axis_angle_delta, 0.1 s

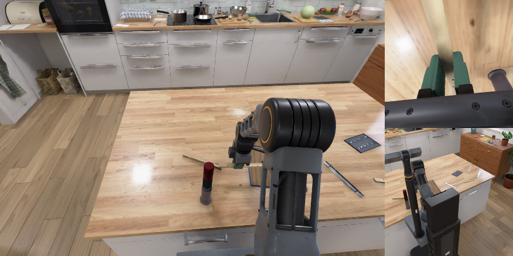R 487 -64 92, 0 1 -100, -100 5 0, 16. Base. Camera 23 161 743, 73 -5 -68, -7 -100 0

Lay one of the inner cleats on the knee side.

position: -1.2 -4.9 -0.4; rotation: -0.13 0.00 -0.99 4.2; gripper: 0.9
base: 0.0 0.0 0.0
